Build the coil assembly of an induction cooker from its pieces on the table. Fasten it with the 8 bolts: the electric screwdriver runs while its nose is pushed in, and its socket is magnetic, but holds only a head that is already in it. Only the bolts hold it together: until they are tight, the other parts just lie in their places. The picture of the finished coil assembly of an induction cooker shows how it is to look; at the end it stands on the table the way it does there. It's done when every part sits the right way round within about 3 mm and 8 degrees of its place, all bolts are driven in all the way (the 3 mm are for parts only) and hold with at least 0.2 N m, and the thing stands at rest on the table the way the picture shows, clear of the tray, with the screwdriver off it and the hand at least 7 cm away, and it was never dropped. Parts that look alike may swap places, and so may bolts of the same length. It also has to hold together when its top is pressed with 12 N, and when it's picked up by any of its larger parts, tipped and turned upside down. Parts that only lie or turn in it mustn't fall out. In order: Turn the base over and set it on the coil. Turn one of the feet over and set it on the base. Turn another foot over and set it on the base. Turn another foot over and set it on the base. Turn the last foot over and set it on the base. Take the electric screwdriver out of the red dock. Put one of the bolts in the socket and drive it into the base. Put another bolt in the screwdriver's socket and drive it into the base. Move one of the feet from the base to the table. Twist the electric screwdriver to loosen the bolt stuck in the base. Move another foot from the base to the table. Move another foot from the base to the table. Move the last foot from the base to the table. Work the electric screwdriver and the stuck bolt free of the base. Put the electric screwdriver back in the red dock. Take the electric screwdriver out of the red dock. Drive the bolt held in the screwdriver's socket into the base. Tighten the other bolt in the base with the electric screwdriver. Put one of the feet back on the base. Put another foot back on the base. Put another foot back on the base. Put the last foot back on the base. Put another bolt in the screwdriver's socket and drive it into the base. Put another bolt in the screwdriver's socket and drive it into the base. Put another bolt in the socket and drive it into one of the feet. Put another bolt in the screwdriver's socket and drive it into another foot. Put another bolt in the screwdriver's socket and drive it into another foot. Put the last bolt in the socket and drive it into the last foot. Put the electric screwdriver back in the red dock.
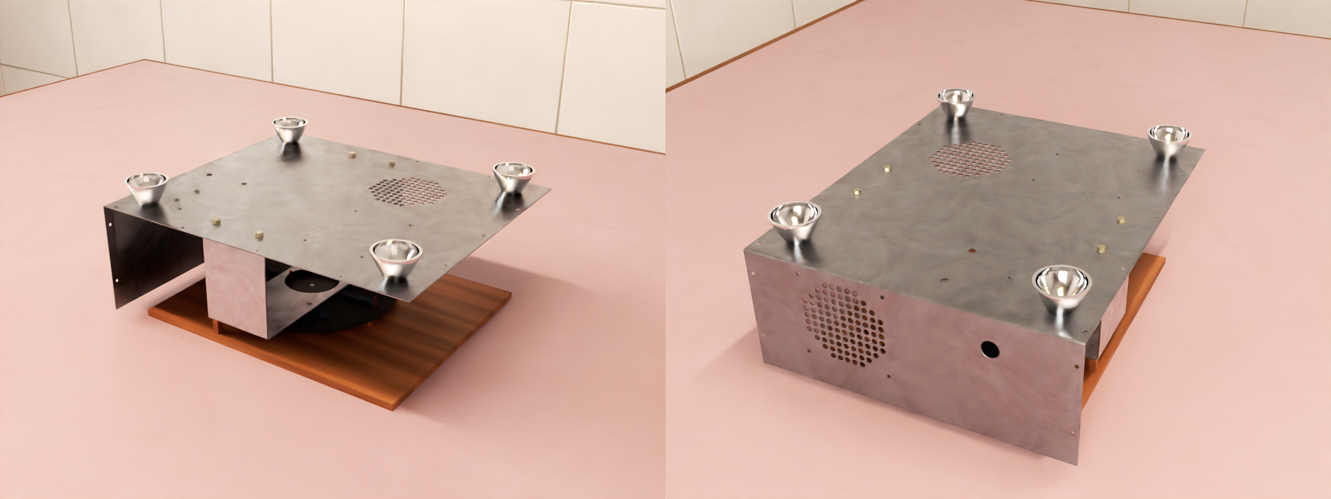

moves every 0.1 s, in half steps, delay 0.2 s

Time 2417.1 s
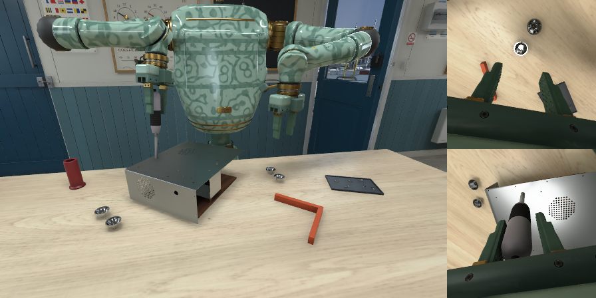C521 R450531406493598484541517590041e382474419 L548551411498600503580500559054e614481439

hold
hold
R499498503498500501500
hold
R502500503
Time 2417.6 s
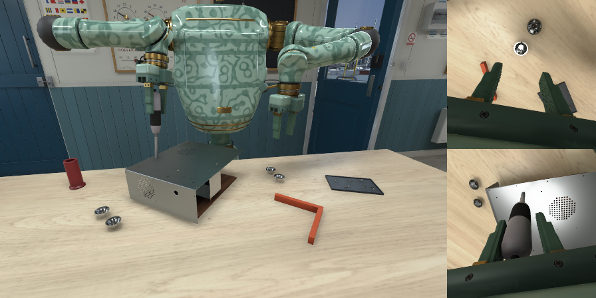C521 R450531406492598483541519589041e382474419 L548551411498600503580500559054e614481439

hold
hold
hold
hold
R501500502
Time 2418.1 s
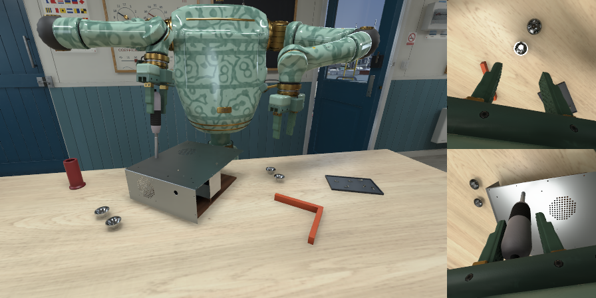C521 R450531406492598483541519589041e383474419 L548551411498600503580500559054e614481439

hold
hold
hold
hold
hold
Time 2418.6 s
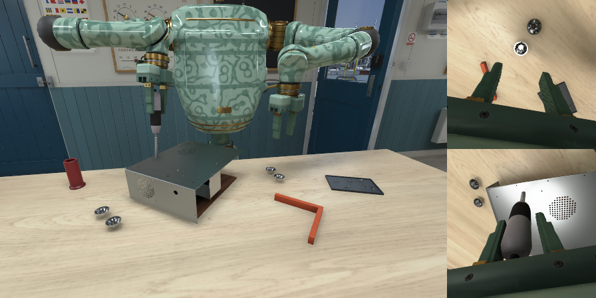C521 R450531406492598483541519589041e383474418 L548551411498600503580500559054e614481439

hold
hold
hold
hold
R501500502498500501500
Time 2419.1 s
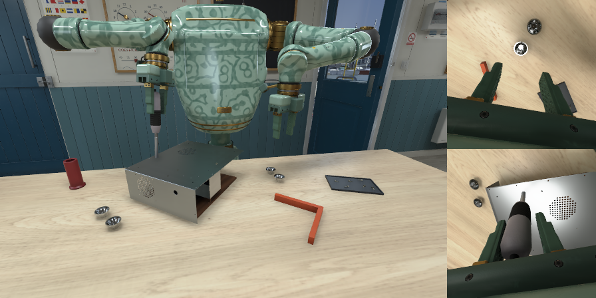C521 R450531406492598483541519589041e383474418 L548551411498600503580500559054e614481439

hold
hold
hold
hold
R503500501
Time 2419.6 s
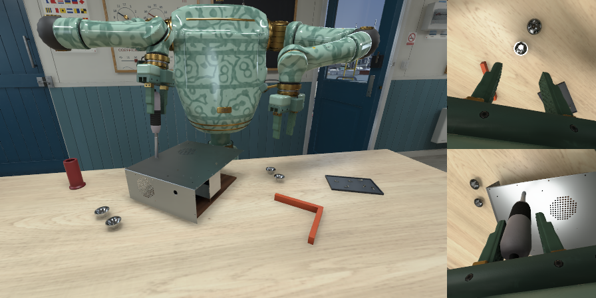C521 R450531406492598483541519589041e383474418 L548551411498600503580500559054e614481439

hold
hold
hold
hold
hold
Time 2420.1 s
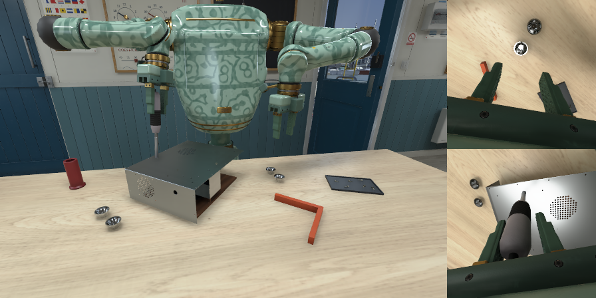C521 R451531406492598483541519589041e383474418 L548551411498600503580500559054e614481439

hold
R501498502498500501500
hold
hold
hold
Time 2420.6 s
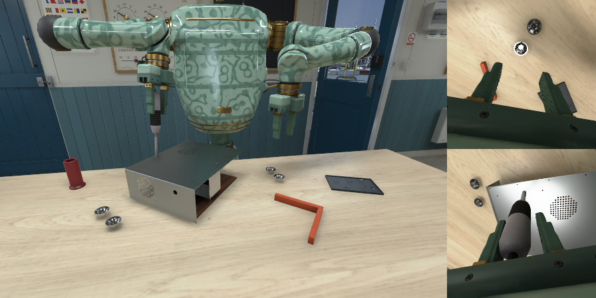C521 R451531406492598482541520589041e383474418 L548551411498600503580500559054e614481439

hold
hold
hold
hold
hold
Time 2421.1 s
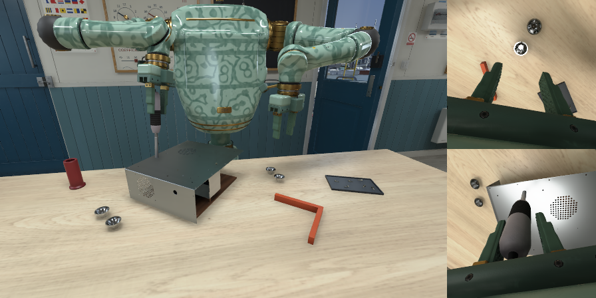C521 R451531406492598482541520589041e383474418 L548551411498600503580500559054e614481439

hold
hold
hold
hold
hold
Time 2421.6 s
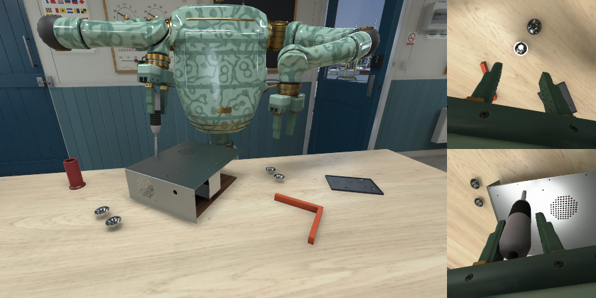C521 R451531406492598482541520589041e383474418 L548551411498600503580500559054e614481439

hold
hold
hold
hold
hold
